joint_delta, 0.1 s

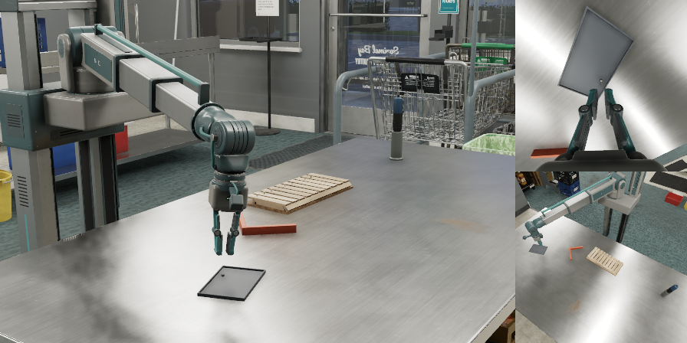R joints 23 81 191 191 -6 -83 -162, 804 -340 66, -6 -8 -99, -64 -77 10, 11. Torso joints 690. Base. Camera 1687 -1411 578, -58 78 -25, 81 59 -1

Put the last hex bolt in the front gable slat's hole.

R501499501502497499499500
